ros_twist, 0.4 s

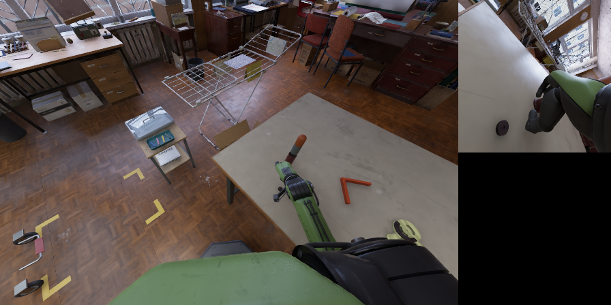R 450 -294 804, 24 -35 -91, 96 20 18, 19, tips 17 23 107, 17 71 108, 7 43 74, -10 40 66. Base. Head -5 54. Camera 124 -6 1467, 59 -5 -81, -9 -100 0

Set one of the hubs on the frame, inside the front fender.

twist: {linear: {x: -0.059, y: -0.091, z: 0.002}, angular: {x: 0.04, y: 0.03, z: -0.16}}
gripper: {position: 0.019}
thumb: {thumb_x: 0.000, thumb_y: 0.000, thumb_z: 0.000}
index: {index_x: 0.000, index_y: 0.000, index_z: 0.000}
middle: {middle_x: 0.000, middle_y: 0.000, middle_z: 0.000}
ring: {ring_x: 0.000, ring_y: 0.000, ring_z: 0.000}
cmd_vel: {linear: {x: 0.000, y: 0.000}, angular: {z: 0.024}}
head: {pan: 0.00, tilt: 0.00}
